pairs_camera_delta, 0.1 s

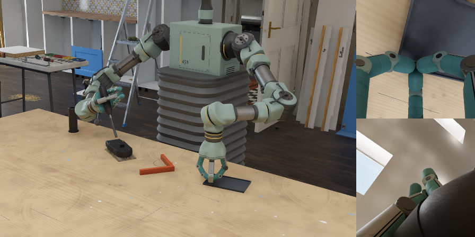R -240 -94 1838, 66 -26 -71, 70 -15 70, 26, tips 0 27 134, 11 12 155, -17 9 156. L 114 215 1626, -3 96 29, 92 -9 39, 4, tips 0 10 133, 9 -5 133, -9 -5 133. Base. Camera 689, 3 -96 -29

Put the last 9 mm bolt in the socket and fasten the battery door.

R: position x=+0 y=+0 z=+0 rotation rx=+0.1 ry=-0.1 rz=+0.2 grip=+5 thumb thumb_x=+7 thumb_y=+8 thumb_z=-7 index index_x=+3 index_y=-4 index_z=-2 middle middle_x=-1 middle_y=-4 middle_z=+0 | L: position x=+0 y=+1 z=+0 grip=-4 thumb thumb_x=+0 thumb_y=-5 thumb_z=+0 index index_x=-5 index_y=+3 index_z=+0 middle middle_x=+4 middle_y=+2 middle_z=+0 | base forward=+0 left=+0 turn_left=+0.0
